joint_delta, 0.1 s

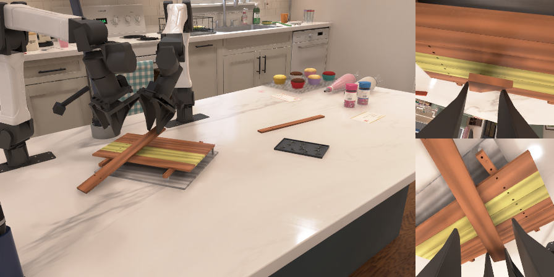R joints 36 8 93 72 71 -58, 302 -96 890, -11 33 -94, -99 -11 7, 57. L joints 40 -5 122 31 66 -24, 282 47 848, 11 -62 -77, 95 30 -10, 34. Camera 1176 -420 1209, -75 55 -37, 60 80 -3

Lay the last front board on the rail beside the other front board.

R509501517496519468499 L520510491502496465497
